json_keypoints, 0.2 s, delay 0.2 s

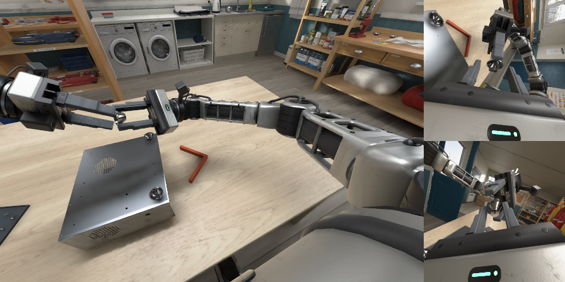R 459 34 294, -25 92 28, 82 5 57, 35. L 454 58 301, -12 -86 -50, -52 -37 77, 58. Base. Head -25 45. Camera 114 -34 501, 64 -30 -71, -42 -91 0
{"right": {"points": [489.3, -76.6, 259.5, 436.1, 33.0, 277.6, 481.5, 35.7, 309.4]}, "left": {"points": [468.5, 161.1, 361.2, 434.1, 43.4, 331.5, 474.7, 72.6, 271.4]}, "base": [0.0, 0.0, 0.000], "head": [-0.436, 0.786]}

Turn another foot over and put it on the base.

{"right": {"points": [489.2, -76.6, 259.5, 436.7, 33.0, 278.1, 480.9, 35.6, 309.0]}, "left": {"points": [468.7, 155.6, 359.1, 435.4, 37.5, 329.4, 475.7, 67.1, 269.4]}}
